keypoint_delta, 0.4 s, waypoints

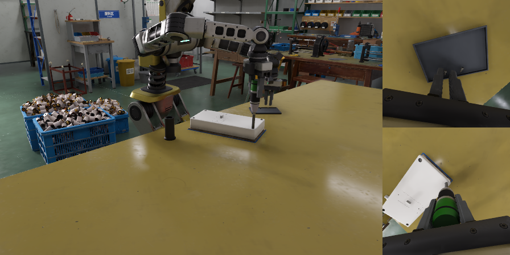R 243 296 1131, 1 100 0, 46 0 -89, 36. L 397 451 1526, 0 100 -1, -89 0 45, 13. Base. Camera 490, 0 36 93, 100 0 0

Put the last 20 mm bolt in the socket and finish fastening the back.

R499503500504499491495499509 L500500500495499503503499499 B500500500
